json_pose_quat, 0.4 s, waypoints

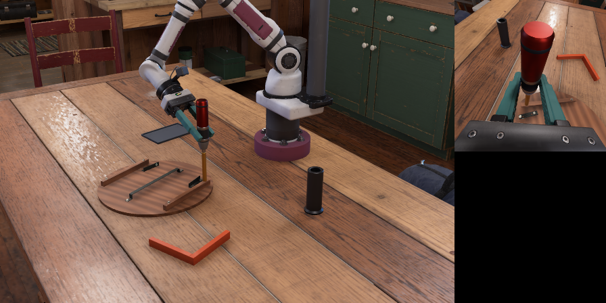R 320 101 921, -19 82 -54, 97 23 0, 30. Camera 964 1347 1509, -45 -79 -41, -86 50 -2
{"arm": {"position": [0.320, 0.101, 0.921], "rotation": [0.376, -0.546, -0.686, -0.299], "gripper": 0.030}}

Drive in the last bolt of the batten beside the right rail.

{"arm": {"position": [0.319, 0.101, 0.919], "rotation": [0.377, -0.546, -0.686, -0.298], "gripper": 0.000}}
